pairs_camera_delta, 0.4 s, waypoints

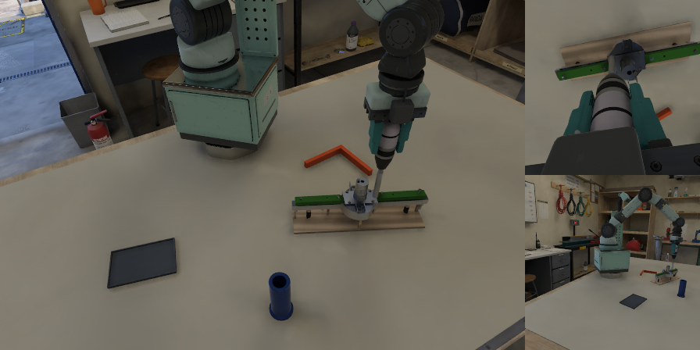R 237 -59 675, 7 73 68, -100 5 5, 37. Camera 670, -7 -73 -68

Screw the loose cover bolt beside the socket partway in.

position x=+0 y=+0 z=+5 grip=-10
